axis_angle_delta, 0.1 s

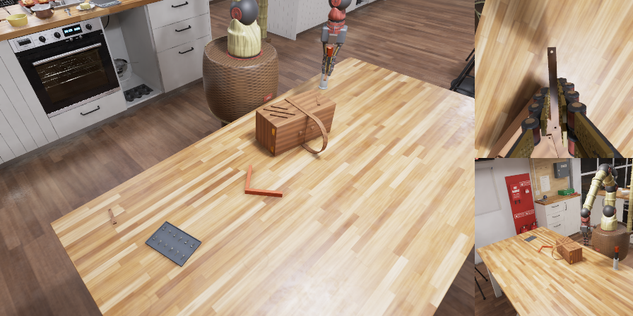R 446 93 983, -1 1 -100, 88 48 0, 10. Base. Camera 1090 -1007 1587, -55 49 -67, 68 73 -2

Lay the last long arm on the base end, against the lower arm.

position: 1.6 -5.7 -0.6; rotation: -0.15 0.01 0.99 4.6; gripper: 0.0
base: 0.0 0.0 0.0
